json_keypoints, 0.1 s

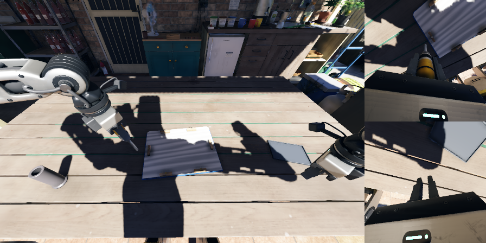R 270 -399 92, 0 0 -100, 50 -87 1, 14. L 360 202 169, 9 -10 -99, -65 -76 1, 32. Base. Head 1 47. Camera 120 1 487, 68 1 -73, 2 -100 0
{"right": {"points": [269.3, -398.8, 212.2, 261.3, -384.4, 92.1, 278.4, -414.1, 92.3]}, "left": {"points": [348.2, 213.4, 287.9, 342.9, 181.9, 169.4, 376.2, 221.3, 168.6]}, "base": [0.0, 0.0, 0.000], "head": [0.016, 0.821]}

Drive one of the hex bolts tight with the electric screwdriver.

{"right": {"points": [269.0, -398.8, 212.5, 261.0, -384.2, 92.4, 278.1, -413.9, 92.6]}, "left": {"points": [370.4, 167.7, 286.8, 358.9, 151.2, 166.8, 386.0, 180.7, 166.8]}, "head": [0.016, 0.819]}
